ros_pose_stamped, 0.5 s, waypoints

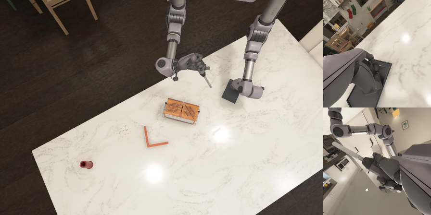R 370 -43 421, 55 70 46, -79 62 1, 0, tips 65 96 78, 20 33 76, 5 29 63, -10 28 59, -27 39 71. L 249 228 0, 0 0 -100, 85 53 0, 0, tips 16 -35 108, 22 -58 109, 5 -44 74, -11 -40 66, -27 -38 59. Base. Camera 864 -172 1358, -28 -5 -96, -16 99 0
right_pose: {position: {x: 0.3700, y: -0.0433, z: 0.4212}, orientation: {x: -0.223, y: 0.470, z: 0.377, w: 0.766}}
right_gripper: {position: 0.0000}
right_thumb: {thumb_x: 0.0649, thumb_y: 0.0962, thumb_z: 0.0784}
right_index: {index_x: 0.0204, index_y: 0.0325, index_z: 0.0763}
right_middle: {middle_x: 0.0050, middle_y: 0.0288, middle_z: 0.0634}
right_ring: {ring_x: -0.0103, ring_y: 0.0277, ring_z: 0.0594}
right_little: {little_x: -0.0272, little_y: 0.0394, little_z: 0.0710}
left_pose: {position: {x: 0.2492, y: 0.2278, z: 0.0000}, orientation: {x: 0.483, y: 0.876, z: -0.001, w: 0.002}}
left_gripper: {position: 0.0003}
left_thumb: {thumb_x: 0.0158, thumb_y: -0.0354, thumb_z: 0.1078}
left_index: {index_x: 0.0219, index_y: -0.0578, index_z: 0.1092}
left_middle: {middle_x: 0.0050, middle_y: -0.0437, middle_z: 0.0739}
left_ring: {ring_x: -0.0113, ring_y: -0.0402, ring_z: 0.0657}
left_little: {little_x: -0.0271, little_y: -0.0378, little_z: 0.0592}
base: {forward: 0.0000, left: 0.0000, turn_left: 0.000}

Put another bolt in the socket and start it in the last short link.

right_pose: {position: {x: 0.3697, y: -0.0429, z: 0.4219}, orientation: {x: -0.223, y: 0.471, z: 0.377, w: 0.765}}
right_thumb: {thumb_x: 0.0656, thumb_y: 0.0948, thumb_z: 0.0800}
right_index: {index_x: 0.0204, index_y: 0.0326, index_z: 0.0705}
right_middle: {middle_x: 0.0050, middle_y: 0.0314, middle_z: 0.0602}
right_ring: {ring_x: -0.0104, ring_y: 0.0292, ring_z: 0.0556}
right_little: {little_x: -0.0272, little_y: 0.0396, little_z: 0.0689}
left_pose: {position: {x: 0.2511, y: 0.2281, z: -0.0040}, orientation: {x: 0.487, y: 0.874, z: -0.001, w: 0.002}}
left_gripper: {position: 0.0000}
left_thumb: {thumb_x: 0.0168, thumb_y: -0.0438, thumb_z: 0.1045}
left_index: {index_x: 0.0218, index_y: -0.0503, index_z: 0.1058}
left_middle: {middle_x: 0.0050, middle_y: -0.0437, middle_z: 0.0709}
left_ring: {ring_x: -0.0113, ring_y: -0.0402, ring_z: 0.0627}
left_little: {little_x: -0.0271, little_y: -0.0378, little_z: 0.0558}
base: {forward: 0.0000, left: -0.0002, turn_left: 0.000}
